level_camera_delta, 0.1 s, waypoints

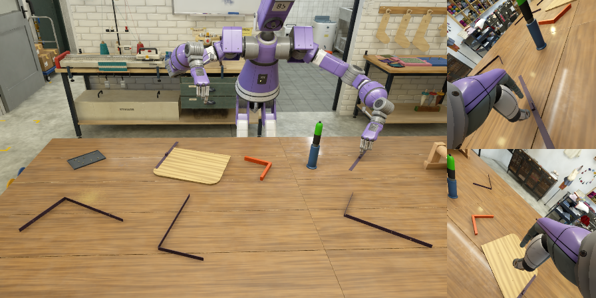R -79 508 1311, 0 100 0, 30 0 -96, 18, tips 15 24 124, 15 70 125, 7 43 74, -10 40 66. L 680 740 1277, 1 100 1, 61 -1 79, 17, tips 15 -24 125, 15 -70 126, 6 -43 74, -10 -40 66. Base. Camera 1547, 1 50 86, 100 -2 0

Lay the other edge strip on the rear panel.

R500500500500500500499t500500500m500500500r500500500 L494529505500500500499t500500500i500500500m500500499r500500500 B500500500
